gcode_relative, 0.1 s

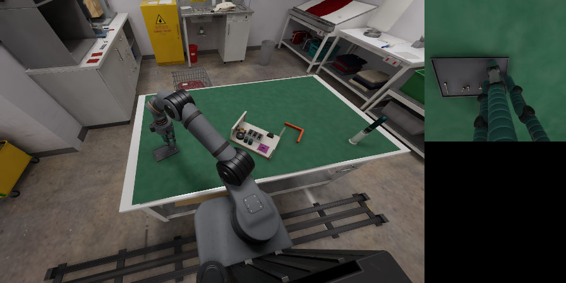R 593 296 36, -1 0 -100, 89 -46 -1, 34. Base. Camera 12 153 771, 58 -13 -80, -22 -98 0

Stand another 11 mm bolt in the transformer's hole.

G91 G1 X0.0 Y0.0 Z0.0 A0.0 B0.0 C0.2 S33.9
